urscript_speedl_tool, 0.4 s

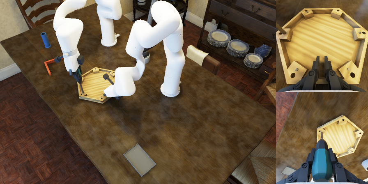R -338 879 874, 3 100 -1, 21 0 98, 34. L -183 1049 886, -52 68 52, 71 0 70, 12. Camera 1084, 0 77 64, 100 0 0

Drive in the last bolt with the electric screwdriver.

speedl(in_tool([0.000, -0.001, 0.002, 0.00, 0.00, 0.00]), a=5) # right
rq_move(197) # right
speedl(in_tool([0.000, 0.000, 0.000, 0.00, 0.00, 0.00]), a=5) # left
rq_move(221) # left
